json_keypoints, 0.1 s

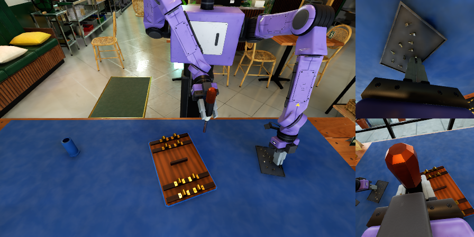R 515 28 230, 84 23 -50, 26 -97 0, 35. L 544 359 19, 24 8 -97, -30 96 0, 4. Base. Camera 989 -58 634, -74 -5 -68, -9 100 2
{"right": {"points": [414.4, 1.1, 289.7, 507.7, 54.9, 230.1, 522.1, 1.7, 230.0]}, "left": {"points": [514.4, 349.7, 134.6, 540.1, 370.4, 18.6, 547.4, 347.1, 18.6]}, "base": [0.0, 0.0, 0.000]}

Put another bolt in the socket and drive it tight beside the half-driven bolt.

{"right": {"points": [413.9, 1.2, 290.5, 508.4, 50.6, 231.0, 520.4, 6.2, 230.9]}, "left": {"points": [512.1, 348.1, 134.6, 537.6, 370.2, 18.6, 545.7, 344.2, 18.6]}}
